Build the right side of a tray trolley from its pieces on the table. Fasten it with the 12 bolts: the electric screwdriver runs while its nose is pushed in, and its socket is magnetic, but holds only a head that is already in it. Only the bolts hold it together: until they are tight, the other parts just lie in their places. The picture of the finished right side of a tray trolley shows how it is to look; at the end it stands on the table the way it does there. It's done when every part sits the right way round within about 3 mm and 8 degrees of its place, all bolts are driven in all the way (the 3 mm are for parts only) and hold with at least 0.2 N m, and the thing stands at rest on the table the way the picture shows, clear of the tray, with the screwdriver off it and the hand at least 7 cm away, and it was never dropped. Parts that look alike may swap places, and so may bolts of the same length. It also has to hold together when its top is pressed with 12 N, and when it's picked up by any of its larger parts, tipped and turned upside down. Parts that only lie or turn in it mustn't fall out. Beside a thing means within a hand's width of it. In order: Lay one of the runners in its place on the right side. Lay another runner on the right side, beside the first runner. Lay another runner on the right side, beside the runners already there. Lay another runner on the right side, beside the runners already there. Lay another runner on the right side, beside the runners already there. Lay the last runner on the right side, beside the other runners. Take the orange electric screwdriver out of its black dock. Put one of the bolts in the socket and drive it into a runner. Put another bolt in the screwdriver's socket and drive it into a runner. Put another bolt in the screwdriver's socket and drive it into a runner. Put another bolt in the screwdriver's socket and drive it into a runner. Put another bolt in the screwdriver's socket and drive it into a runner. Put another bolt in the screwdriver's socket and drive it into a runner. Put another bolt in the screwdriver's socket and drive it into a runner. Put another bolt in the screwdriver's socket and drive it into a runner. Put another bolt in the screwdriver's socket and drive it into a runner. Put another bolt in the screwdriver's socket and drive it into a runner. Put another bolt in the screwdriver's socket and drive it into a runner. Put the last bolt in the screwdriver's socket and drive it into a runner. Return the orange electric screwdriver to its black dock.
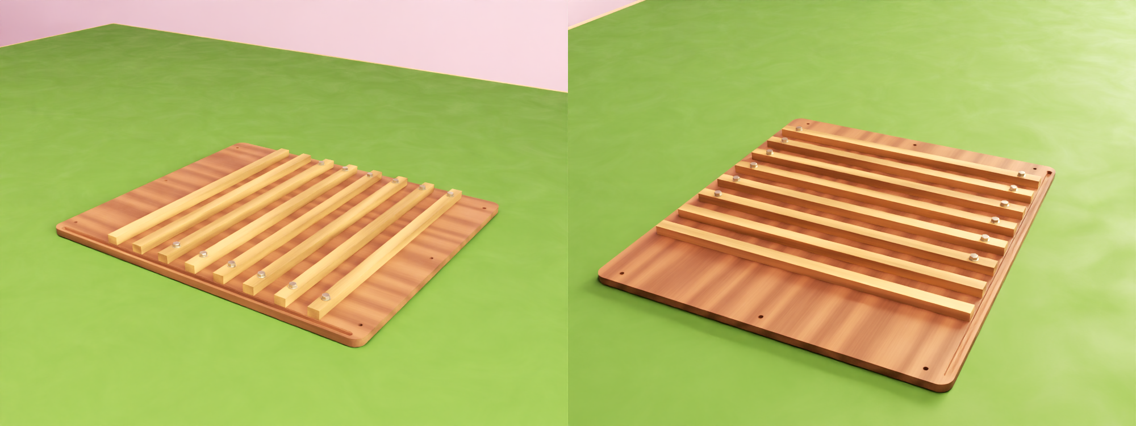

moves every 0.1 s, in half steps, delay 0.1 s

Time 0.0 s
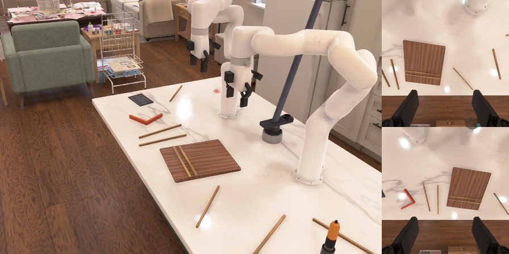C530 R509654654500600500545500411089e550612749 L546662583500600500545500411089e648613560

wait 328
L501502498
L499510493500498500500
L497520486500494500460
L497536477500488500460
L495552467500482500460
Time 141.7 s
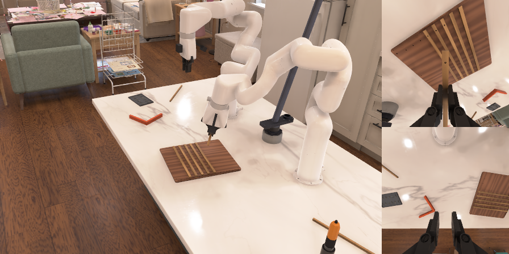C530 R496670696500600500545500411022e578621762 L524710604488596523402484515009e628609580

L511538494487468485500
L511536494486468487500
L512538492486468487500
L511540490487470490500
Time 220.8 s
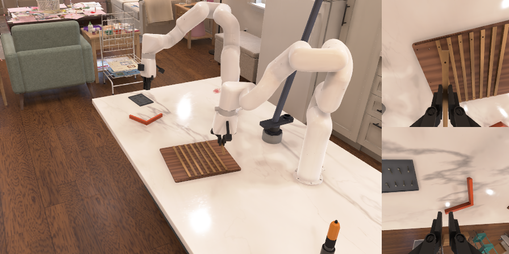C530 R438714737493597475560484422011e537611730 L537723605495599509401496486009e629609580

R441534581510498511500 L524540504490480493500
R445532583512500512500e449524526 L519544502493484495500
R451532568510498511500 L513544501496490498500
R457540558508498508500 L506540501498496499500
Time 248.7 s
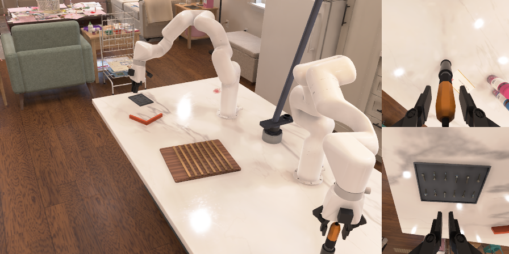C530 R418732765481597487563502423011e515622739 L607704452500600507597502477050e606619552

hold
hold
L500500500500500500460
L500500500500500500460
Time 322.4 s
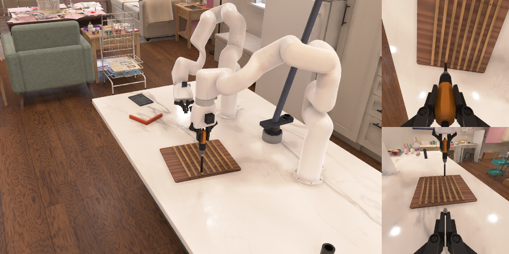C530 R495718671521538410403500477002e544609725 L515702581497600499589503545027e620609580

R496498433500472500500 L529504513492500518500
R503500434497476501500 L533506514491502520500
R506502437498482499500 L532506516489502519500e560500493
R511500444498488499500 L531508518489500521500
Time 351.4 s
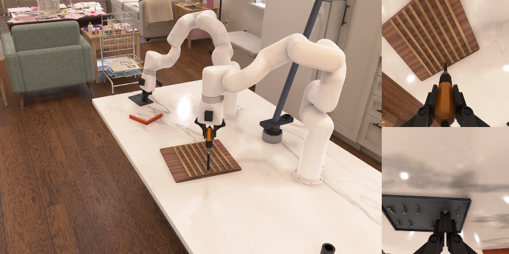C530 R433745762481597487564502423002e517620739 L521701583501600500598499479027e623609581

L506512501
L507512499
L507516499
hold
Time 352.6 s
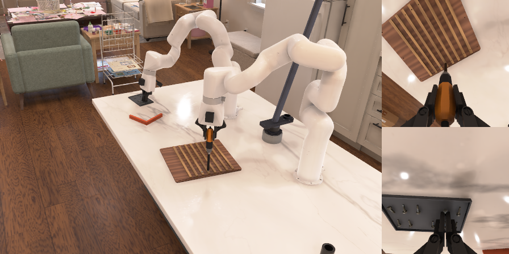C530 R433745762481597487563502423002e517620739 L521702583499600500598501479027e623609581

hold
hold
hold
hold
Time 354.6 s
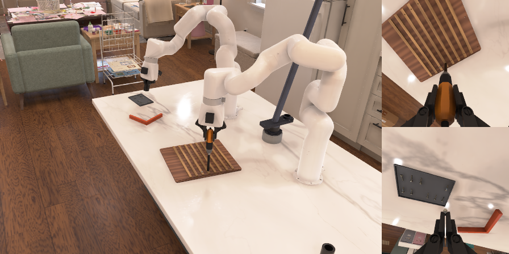C530 R437726757483597480582502442002e531613735 L521703583499600500598501479027e623609581

R515502480497472503500
R516502479498472504500
R514498482498472506500
R514496482496472505500 L504514500
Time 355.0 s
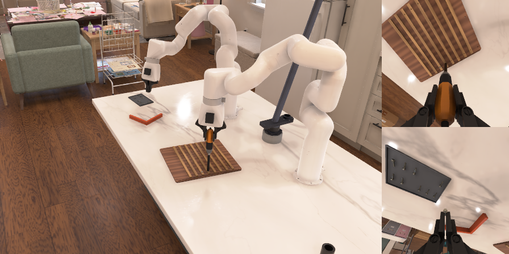C530 R440726753485596475592504460002e533613734 L521703583499600500598501479027e623609581

R517498481496472505500
R518500479497472507500
R516500479497474507500
R516498479495474507500
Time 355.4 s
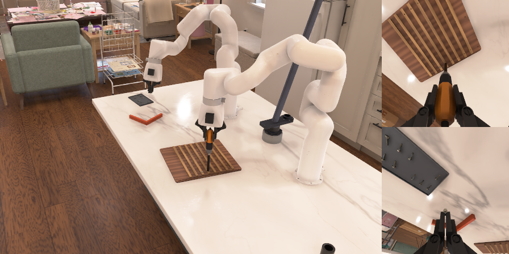C530 R444725749486594470598508480002e535612734 L521703583499600500598501479027e623609581

R518498479495472507500
R516498483497474507500
R513496480497472507500 L506514501
R514498478497472507500
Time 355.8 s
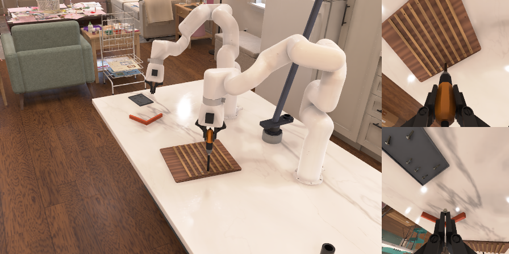C530 R447725744488593464599513500002e537611733 L521703583499600500598501479027e623609581

R515500480494474508500
R516500479494474508500
R512496481496474509500
R513496480496472509500
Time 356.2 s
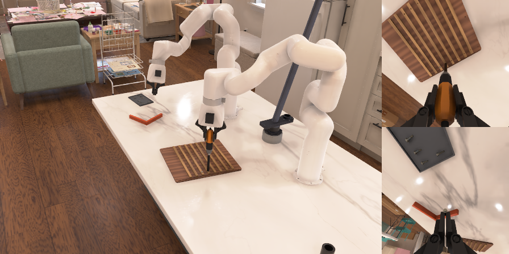C530 R451724739490590459595521522002e539611732 L521703583499600500598501479027e623609581

R515498480495474511500
R517500481495474511500
R518498479495474511500
R516498479493474510500
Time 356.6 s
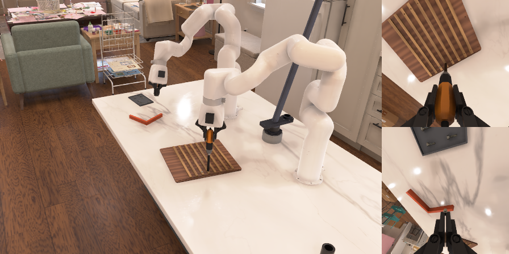C530 R454724735491588454587529539002e541610731 L521703583499600500598501479027e623609581

R513498480495474511500
R515500480495474511500
R515498480494476513500
R515500480494476513500
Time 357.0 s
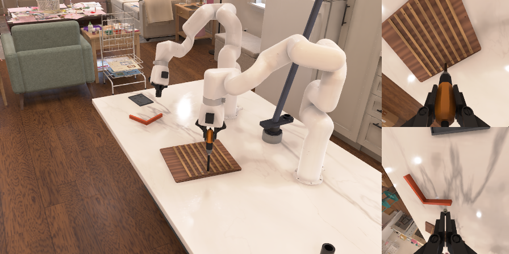C530 R457724731493586449576538553002e543610730 L521703583499600500598501479027e623609581

R515500480494474513500
R515498480494474513500
R515498480494476513500
R514498482494478513500
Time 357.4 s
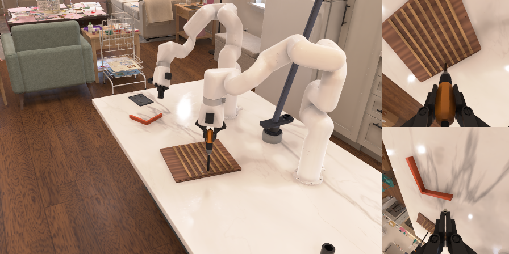C530 R460723727494583445562546564002e544610730 L521703583499600500598501479027e623609581

R517498481492476514500
R515498480494476515500
R513498480494476515500
R514498478494476515500
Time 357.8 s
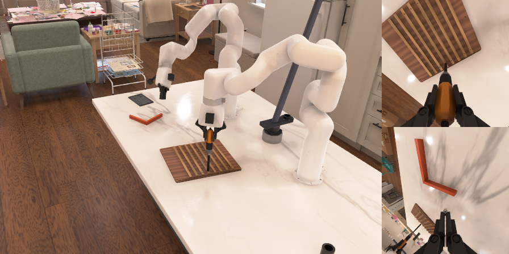C530 R464723722496580440542556571002e545609729 L521703583499600500598501479027e623609581

R515498480493476517500
R515498480494478515500
R517498481494478515500
R518498479493476517500
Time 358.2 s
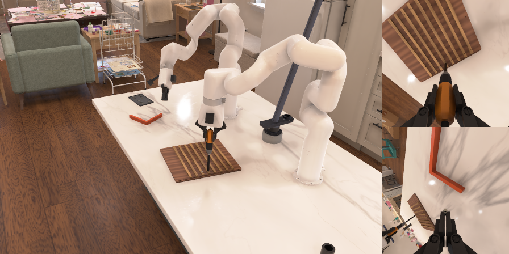C530 R466722718498577436525562574002e546609729 L521703583499600500598501479027e623609581

R517498481493478517500
R514496482493478517500
R514498482493478517500
R515498480492478518500
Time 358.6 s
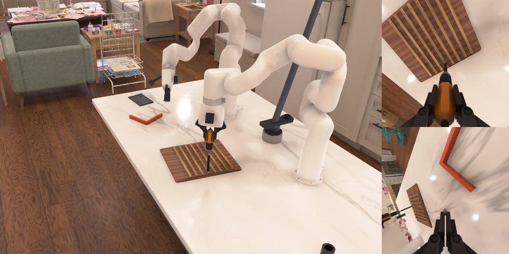C530 R470722714499573432504568573002e548609728 L521703583499600500598501479027e623609581

R515498480492480518500
R517496481492480518500
R520498480492480518500
R515498480492480518500
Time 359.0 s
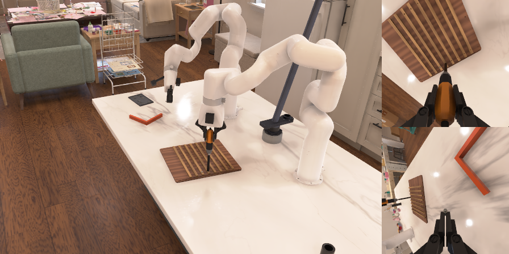C530 R474721709500569427481571567002e550609728 L521703583499600500598501479027e623609581

R513498480492480518500
R515498480492480518500
R514498482491482520500
R512498481491482520500
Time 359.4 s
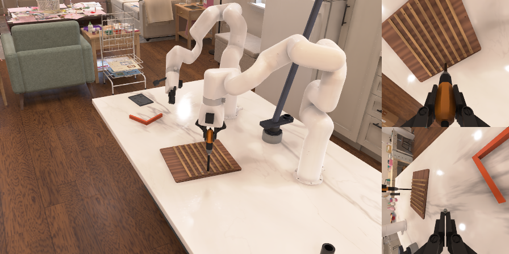C530 R477721705502565424461571559002e550609727 L521703583499600500598501479027e623609581

R516498479492482518500
R516498479493480521500
R515498480493480521500
R515498480491482520500
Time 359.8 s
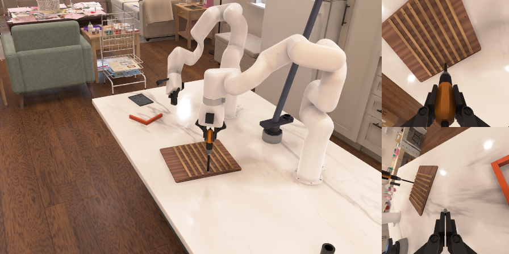C530 R480720701503561421445567550002e551609727 L521703583499600500598501479027e623609581

R515500480491484520500
R515500480491484520500
R516498483490482522500
R516496483490484522500
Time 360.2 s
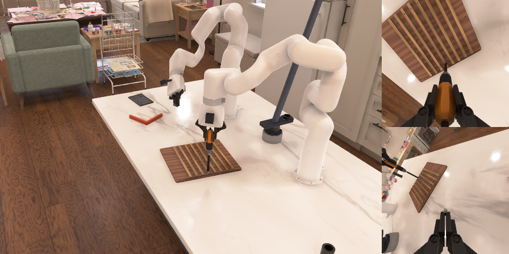C530 R483720697505556417427559536002e551609727 L521703583499600500598501479027e623609581

R515498480491484520500
R516498479492484523500e500500491
R513498480490484522500
R515498480490486522500
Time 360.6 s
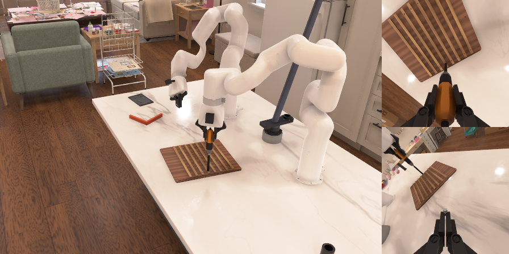C530 R486720693505552415416549524002e552609726 L521703583499600500598501479027e623609581

R516498479490486522500
R517498481492486523500
R515498480491486525500
R518498479490486524500
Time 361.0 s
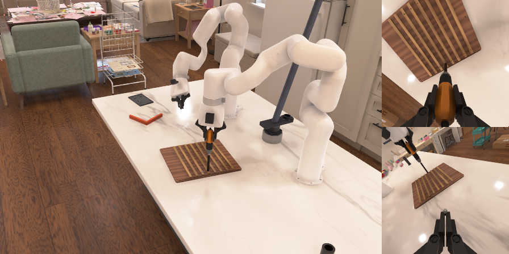C530 R490719689506547412407535512002e552609726 L521703583499600500598501479027e623609581

R513498484492490518500
R506500492496494509500
R501500498
hold
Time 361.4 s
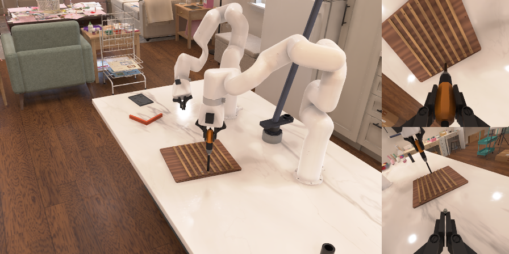C530 R492719686507544410403525505002e552609726 L521703583499600500598501479027e623609581

hold
hold
R501500498498498504500
R508498491494494513500
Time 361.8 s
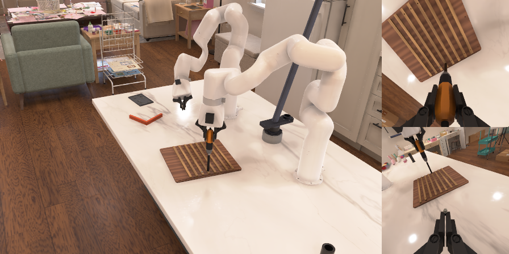C530 R492719686507544410403525504002e552609726 L521703583499600500598501479027e623609581

R513496484492490518500
R517496481490488522500
R513496484490490522500
R513498486492492518500
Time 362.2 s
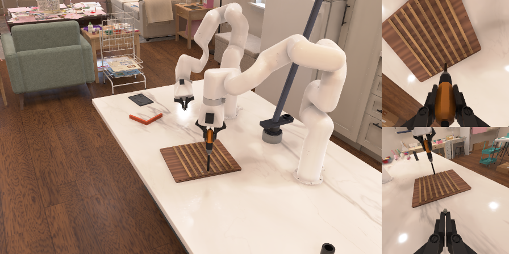C530 R495718683508540409401511496002e552609726 L521703583499600500598501479027e623609581

R509498489494494515500
R506500492496496509500
R504500495498496506500
hold
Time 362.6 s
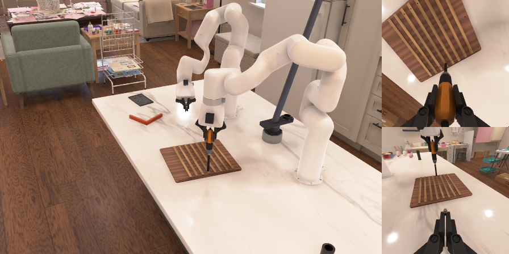C530 R496718680508537407400501492002e552609726 L521703583499600500598501479027e623609581

hold
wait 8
R501500498 L504512500
R499500493502498501500 L503506499
R499500487502494501500 L501500498
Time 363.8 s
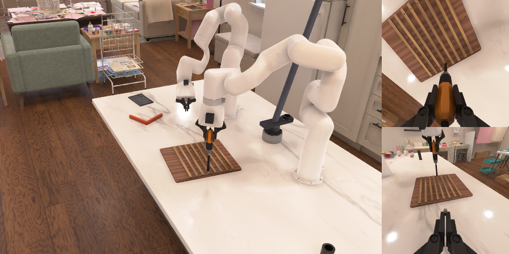C530 R496718680509537407400501491002e552609726 L521703583499600500598501479027e623609581

R497500477502488501500 L499498497
R495502465502484501500 L499498497500500500500
R493502451502478501500 L506498496500500504500
R492502442502474501500 L515498496502500512500
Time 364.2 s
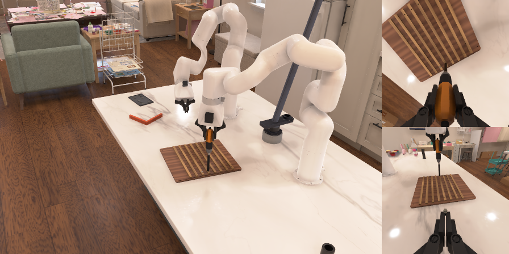C530 R496718674518538409402500481002e546609726 L521702583500600500598500479027e624609581

R494502434500472500500 L525500493503500519500
R497502431500472500500 L531502494503500523500
R503500432498478499500 L534504493502500525500
R506498437498484499500 L534506493503500523500
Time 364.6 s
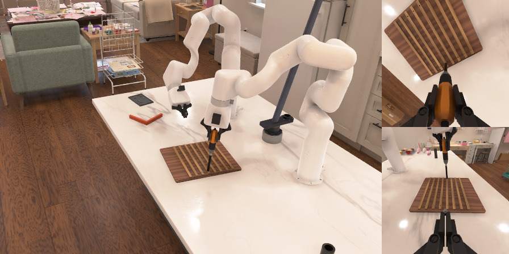C530 R495719662534538414407500463002e538611725 L526703582488599503597513479027e635609582

R510498448498490499500 L532506492505500524500
R512498457497494501500 L532508492503500523500
R513500471 L527506494502498520500
R507500483500500500500 L522506494502498516500
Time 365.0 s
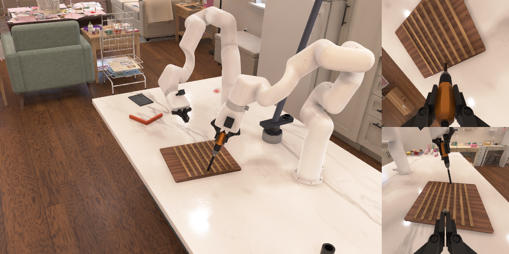C530 R497718649543537417411500454002e533612722 L534704580469595507593532480027e653612583

R505500493 L512500497
L503494499
L500490500
L500486500
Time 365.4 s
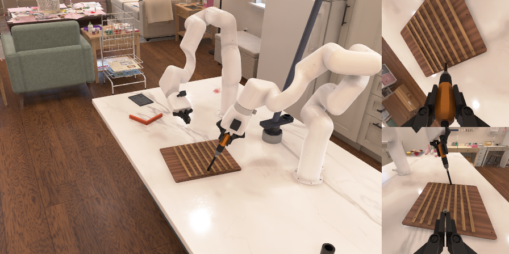C530 R498718648543537417411500454002e533612722 L536705580464593508591537481027e656613582

L500476500
L497466503
L490458513501496498500
L484454526502490494500
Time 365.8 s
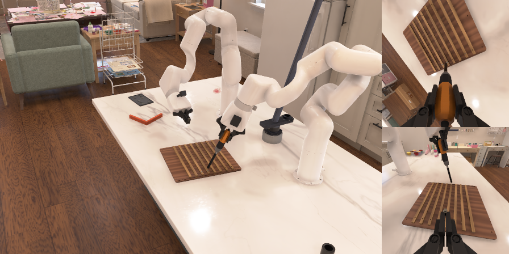C530 R498718648542537417411500454002e533612722 L536699580464593507591536481027e659614583

L473446543504484491500
L468450554506480485500
L461450566505476485500
L456448570505472485500
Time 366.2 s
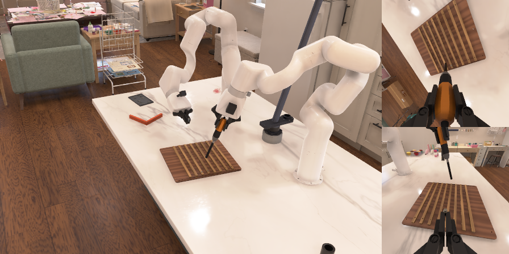C530 R498718648542537417411500454002e533612722 L531690588470595506595531492027e654612585

L457446575505472485500
L460444572503472484500
L459442574503472484500
L457440575503472484500
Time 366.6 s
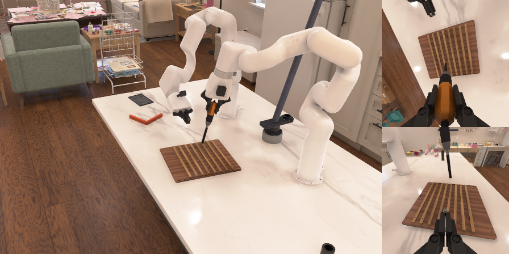C530 R498718648542537417411500454002e533612722 L521677606482598503597517516027e635609585

L456442572501472483500
L455442574500472485500
L455450574499474487500
L453460578500478489500
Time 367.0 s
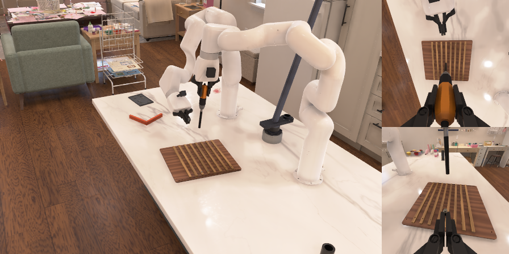C530 R498718648542537417411500454002e533612722 L513667619492600501594507534027e619610584

L456482577499486493500
L457494575499492497500
L464508567501496498500
L474512550
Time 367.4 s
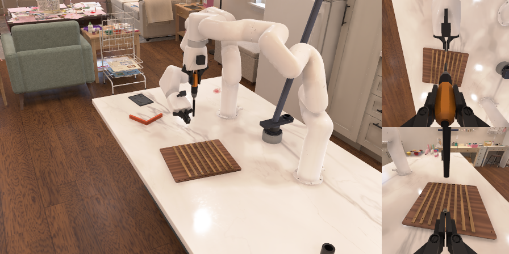C530 R498718648542537417411500454002e533612722 L504662636499600499589501545027e596617587

L481510533
L491508520
L495502507
hold
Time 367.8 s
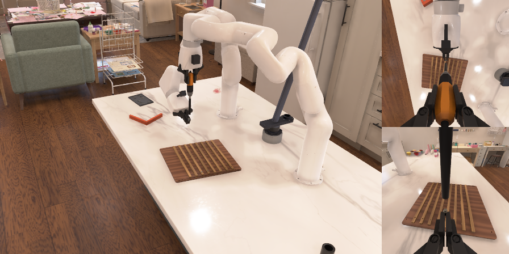C530 R498718648542537417411500454002e533612722 L500664644499600500589501546027e589622590

L498498499
hold
hold
hold
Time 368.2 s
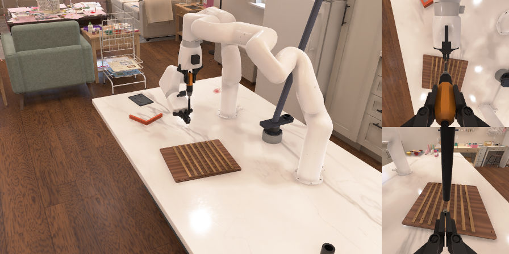C530 R498718648542537417411500454002e533612722 L499665644499600500589501546027e589622591

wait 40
L500504500
L499510502
L499518502
L498520504
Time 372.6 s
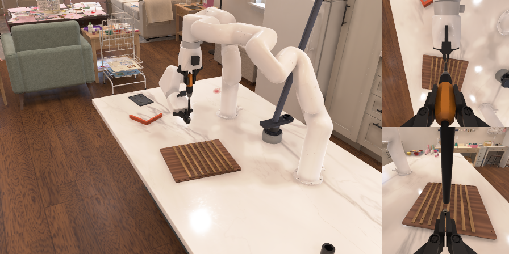C530 R498718648542537417411500454002e533612722 L499666644499600500589501545027e589622590

L499518502
L500512500
L500506500
L500502500
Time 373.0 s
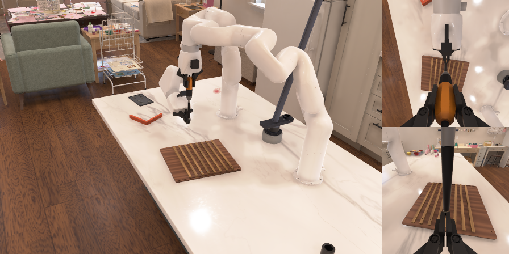C530 R498718648542537417411500454002e533612722 L499670644499600500589501546027e590622590

L499502502
L499502502500496500500
L502502501500472500500
L502502501500442500500
